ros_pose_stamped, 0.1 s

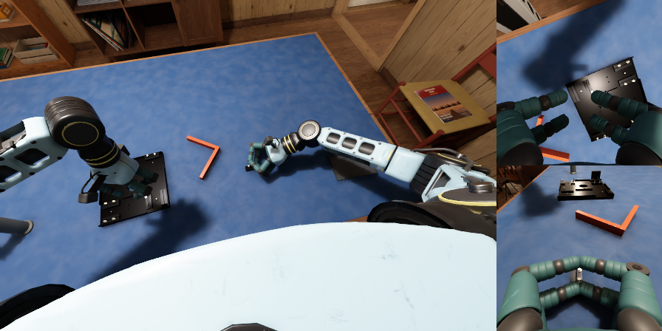R 396 -82 785, -1 86 -51, 100 1 0, 0, tips 19 -5 109, 19 6 109, -19 5 108, -19 -5 107. L 329 232 902, -19 7 -98, 33 94 1, 26, tips 19 21 109, 19 -21 109, -19 -21 109, -19 21 109. Base. Camera 113 -14 1369, 43 -10 -90, -22 -97 0
right_pose: {position: {x: 0.3961, y: -0.0824, z: 0.7847}, orientation: {x: -0.611, y: -0.620, z: -0.347, w: 0.350}}
right_gripper: {position: 0.0000}
right_thumb: {thumb_x: 0.0186, thumb_y: -0.0051, thumb_z: 0.1088}
right_index: {index_x: 0.0186, index_y: 0.0058, index_z: 0.1090}
right_middle: {middle_x: -0.0186, middle_y: 0.0046, middle_z: 0.1076}
right_ring: {ring_x: -0.0186, ring_y: -0.0047, ring_z: 0.1075}
left_pose: {position: {x: 0.3287, y: 0.2322, z: 0.9022}, orientation: {x: -0.166, y: -0.981, z: -0.020, w: 0.103}}
left_gripper: {position: 0.0261}
left_thumb: {thumb_x: 0.0186, thumb_y: 0.0212, thumb_z: 0.1092}
left_index: {index_x: 0.0186, index_y: -0.0211, index_z: 0.1090}
left_middle: {middle_x: -0.0186, middle_y: -0.0212, middle_z: 0.1090}
left_ring: {ring_x: -0.0186, ring_y: 0.0211, ring_z: 0.1094}
base: {forward: 0.0000, left: 0.0000, turn_left: 0.000}

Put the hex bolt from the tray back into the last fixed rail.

right_pose: {position: {x: 0.3958, y: -0.0826, z: 0.7861}, orientation: {x: -0.589, y: -0.598, z: -0.382, w: 0.385}}
right_thumb: {thumb_x: 0.0186, thumb_y: -0.0029, thumb_z: 0.1076}
right_index: {index_x: 0.0186, index_y: 0.0018, index_z: 0.1059}
right_middle: {middle_x: -0.0186, middle_y: 0.0026, middle_z: 0.1066}
right_ring: {ring_x: -0.0186, ring_y: -0.0035, ring_z: 0.1065}
left_pose: {position: {x: 0.3290, y: 0.2325, z: 0.9019}, orientation: {x: -0.166, y: -0.981, z: -0.020, w: 0.103}}
left_gripper: {position: 0.0262}
left_thumb: {thumb_x: 0.0186, thumb_y: 0.0206, thumb_z: 0.1091}
left_index: {index_x: 0.0186, index_y: -0.0211, index_z: 0.1089}
left_middle: {middle_x: -0.0186, middle_y: -0.0212, middle_z: 0.1094}
left_ring: {ring_x: -0.0186, ring_y: 0.0213, ring_z: 0.1088}
base: {forward: -0.0001, left: 0.0001, turn_left: 0.000}
